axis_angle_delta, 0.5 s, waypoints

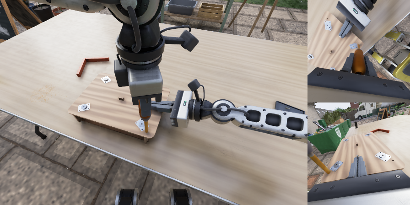R 394 0 76, 30 92 -25, 95 -31 0, 2. L 304 21 199, 0 1 -100, -98 -17 0, 30. Base. Head 0 52. Camera 114 0 449, 62 0 -79, 0 -100 0

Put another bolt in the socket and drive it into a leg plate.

right position: 0.0 0.0 -0.2; rotation: -0.94 0.32 0.08 0.7; gripper: 0.0
left position: 0.1 0.0 -0.3; rotation: -0.83 0.45 -0.34 0.5; gripper: 0.0
base: 0.0 0.0 0.0
head: -0.1 0.0
